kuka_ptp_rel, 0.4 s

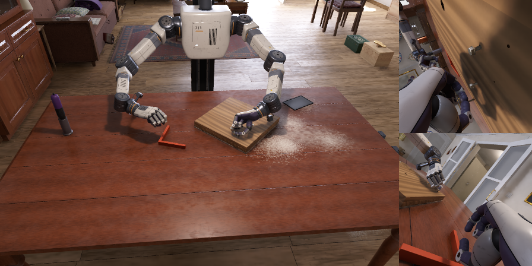R joints 54 44 -50 57 137 -57 -84, 684 -253 76, 29 55 -78, 37 69 62, 4, tips 18 33 106, 18 61 108, 7 44 74, -10 40 66, -21 39 60. L joints 72 23 -80 43 -40 53 18, 759 85 57, 76 -46 -46, 58 80 15, 0, tips 18 -41 106, 19 -54 107, 6 -44 69, -10 -41 62, -21 -40 56. Torso joints 596. Base. Camera 1732 -163 856, -78 6 -62, 8 100 0

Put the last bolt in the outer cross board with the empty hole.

R: GRIP(4.3)
L: PTP_REL {A1 -0.29, A2 0.25, A3 0.06, A4 0.24, A5 0.03, A6 -0.09, A7 -0.24}
